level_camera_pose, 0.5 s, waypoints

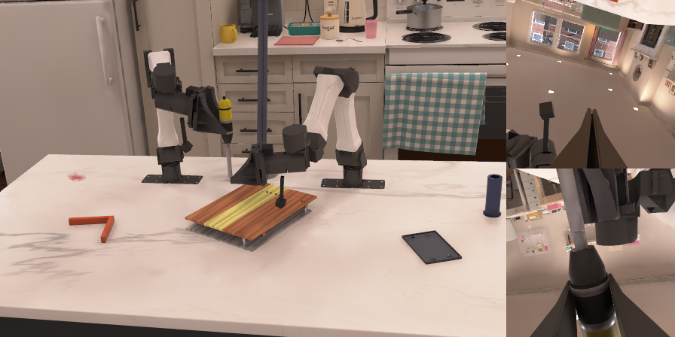R -106 565 1656, 92 17 -36, 36 0 93, 32. L -91 710 1654, -99 6 9, -9 7 -99, 1. Camera 1634, -2 38 93, 100 6 0
R473641664592517464536500593032 L477678663401506509491507401001

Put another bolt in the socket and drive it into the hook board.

R474641663596518479522501598027 L477677662403505525475500403000
